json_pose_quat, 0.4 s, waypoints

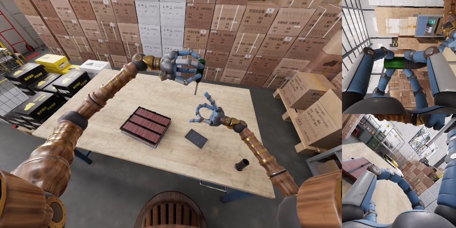R 631 -158 260, 34 92 19, 94 -34 0, 0, tips 0 -7 162, 134 0 167, 0 8 162, -134 0 167. L 641 -131 529, -17 -98 -1, -70 13 -70, 41, tips 0 32 177, 31 1 177, -1 -29 177, -30 -1 177. Base. Head 0 50. Camera 114 -1 835, 64 0 -77, 0 -100 0
{"right": {"position": [0.631, -0.158, 0.260], "rotation": [0.441, -0.522, -0.365, -0.632], "gripper": 0.000, "thumb": [0.000, -0.007, 0.162], "index": [0.134, 0.000, 0.167], "middle": [0.000, 0.008, 0.162], "ring": [-0.134, 0.000, 0.167]}, "left": {"position": [0.641, -0.131, 0.529], "rotation": [0.328, 0.217, -0.678, 0.621], "gripper": 0.041, "thumb": [0.000, 0.032, 0.177], "index": [0.031, 0.001, 0.177], "middle": [-0.001, -0.029, 0.177], "ring": [-0.030, -0.001, 0.177]}, "base": [0.000, 0.000, 0.000], "head": [0.001, 0.874]}

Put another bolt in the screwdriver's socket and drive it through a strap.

{"right": {"position": [0.632, -0.158, 0.260], "rotation": [0.440, -0.522, -0.366, -0.632], "gripper": 0.001, "index": [0.135, 0.000, 0.166], "middle": [0.000, 0.007, 0.162], "ring": [-0.139, 0.000, 0.163]}, "left": {"position": [0.640, -0.135, 0.519], "rotation": [0.356, 0.187, -0.687, 0.604], "gripper": 0.027, "thumb": [-0.003, 0.010, 0.166], "index": [0.000, -0.018, 0.157], "middle": [0.018, 0.004, 0.155], "ring": [0.002, 0.018, 0.157]}, "head": [-0.002, 0.875]}
